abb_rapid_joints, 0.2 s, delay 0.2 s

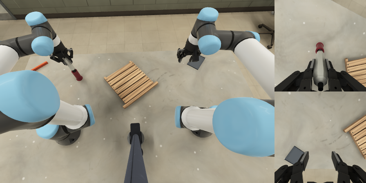R joints -7 -18 124 106 90 -7, 421 -330 221, 1 0 -100, 0 100 0, 61. L joints -18 -11 122 111 89 4, 466 410 198, 0 -1 -100, 38 -92 1, 27. Camera -97 -3 844, 45 -2 -89, -5 -100 0
T_ROB_R: MoveAbsJ [-7.1,-17.9,123.7,105.7,90.0,-7.0], vmax, fine, tool0;
T_ROB_R: g_MoveTo 60.7;
T_ROB_L: MoveAbsJ [-18.3,-11.2,122.4,111.1,89.4,4.2], vmax, fine, tool0;
T_ROB_L: g_MoveTo 26.6;

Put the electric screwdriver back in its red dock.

T_ROB_L: MoveAbsJ [-18.3,-11.1,122.8,111.8,89.4,4.2], vmax, fine, tool0;
T_ROB_L: g_MoveTo 16.8;
